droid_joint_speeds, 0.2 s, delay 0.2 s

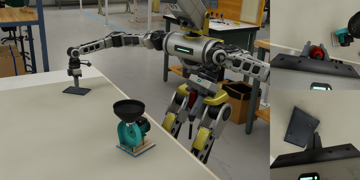R joints 53 79 -60 72 89 -82 8, 396 -558 51, 1 7 -100, 30 95 6, 3. L joints 81 74 -62 111 84 -83 21, 471 331 249, 46 -12 -88, -26 -97 -1, 30. Torso joints 347. Base. Camera 1278 920 724, -62 -68 -38, -74 67 1

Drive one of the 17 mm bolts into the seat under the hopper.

[-0.01, -0.12, 0.14, 0.22, 0.41, -0.03, 0.82, 0.95, 0.38, -0.63, 0.07, -0.21, -0.02, -0.49, 0.36, 1.00, 0.000, 0.000, 0.000, 0.00]
